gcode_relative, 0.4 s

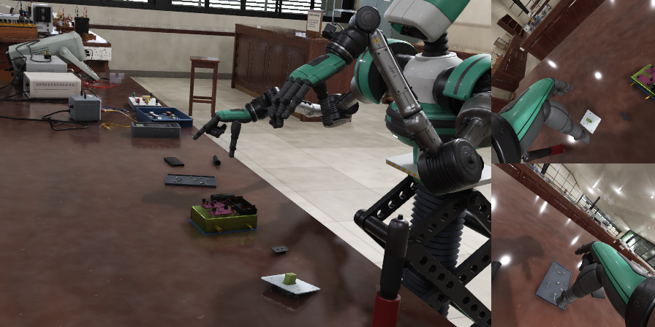R 531 -327 120, 40 -6 -91, 89 -20 41, 72, tips 15 -12 123, 15 105 124, 6 44 74, -10 40 66, -22 39 60. L 551 249 315, 0 0 -100, -100 0 0, 96, tips 15 12 123, 21 -106 124, 4 -106 125, -13 -107 122, -28 -104 102. Base. Camera 1100 1324 540, -36 -89 -26, -93 36 8

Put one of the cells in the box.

T1 G91 G1 X2.7 Y29.6 Z-33.4 A-1.7 B-3.3 C-2.1 S71.7
